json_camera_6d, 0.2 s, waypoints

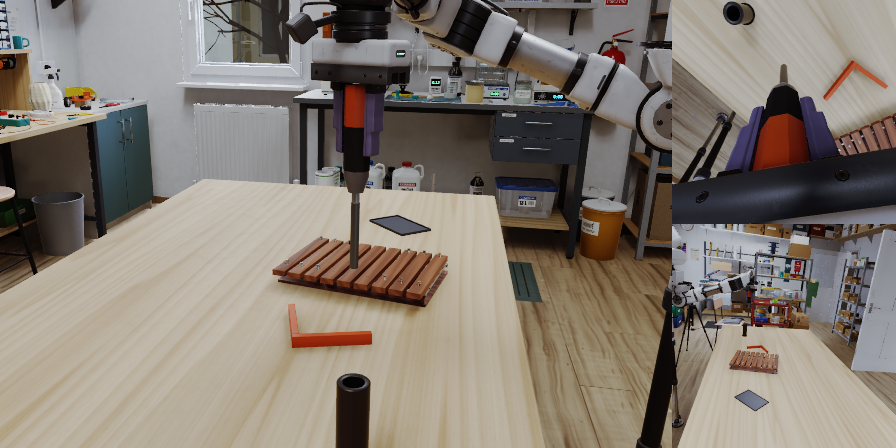R 26 -97 762, -2 96 29, -78 -19 59, 31. Base. Camera 494, 1 -96 -29
{"arm": {"position": [0.026, -0.097, 0.762], "rotation": [-0.624, 0.215, -0.751, -0.781, -0.191, 0.594], "gripper": 0.031}, "base": [0.000, 0.000, 0.000]}

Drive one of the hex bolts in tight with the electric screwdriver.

{"arm": {"position": [0.025, -0.108, 0.812], "rotation": [-0.607, 0.223, -0.763, -0.795, -0.184, 0.578], "gripper": 0.000}, "base": [0.000, 0.000, 0.000]}
